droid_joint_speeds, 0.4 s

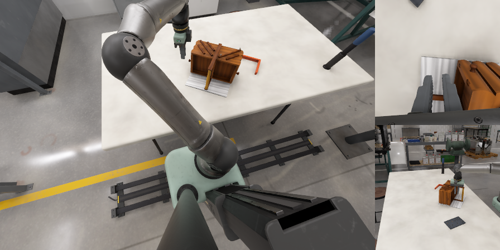R joints -48 51 -81 91 47 81 80, 569 -10 175, -2 -5 -100, 90 -44 0, 13. Torso joints 396. Base. Camera -10 134 624, 39 -11 -91, -28 -96 0

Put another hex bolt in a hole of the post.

[-0.31, 0.36, 0.06, -0.29, -0.33, -0.14, -0.18, 0.88, 0.002, 0.000, 0.000, 0.000]
